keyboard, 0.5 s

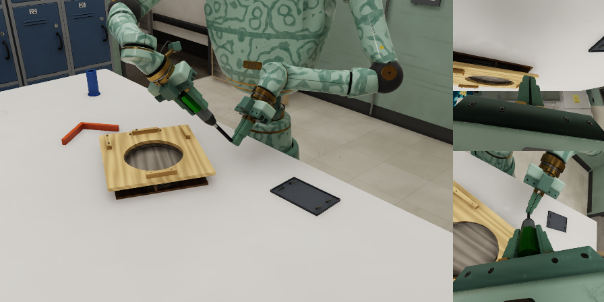R -73 443 1092, 60 77 23, 79 -52 -34, 30. L 26 555 1132, -53 70 -48, 53 -16 -83, 2. Base. Camera 1402, 0 46 89, 100 0 0

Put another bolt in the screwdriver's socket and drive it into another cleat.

R> x15 L> f1 z15
